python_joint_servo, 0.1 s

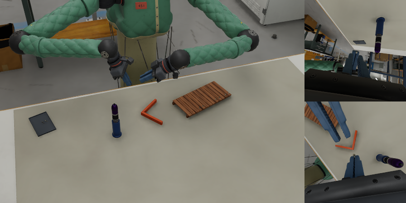R joints 71 64 -64 122 -88 78 -6, 676 -258 243, 15 38 -91, 88 -48 -5, 2. L joints 75 23 -73 100 113 -60 -44, 696 -193 270, -29 -76 -58, 94 -35 -1, 14. Torso joints 629. Base. Camera 1988 -552 1357, -70 22 -68, 29 96 1
right.servo_j([1.234, 1.125, -1.125, 2.127, -1.531, 1.354, -0.100])
right.gripper.move(0.002)
left.servo_j([1.307, 0.409, -1.273, 1.739, 1.974, -1.043, -0.765])
left.gripper.move(0.014)
torso.move(0.629)
base.move(0.000, 0.000, 0.000)

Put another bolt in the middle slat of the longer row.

right.servo_j([1.244, 1.091, -1.123, 2.128, -1.530, 1.334, -0.201])
right.gripper.move(0.000)
left.servo_j([1.302, 0.403, -1.274, 1.742, 1.965, -1.031, -0.771])
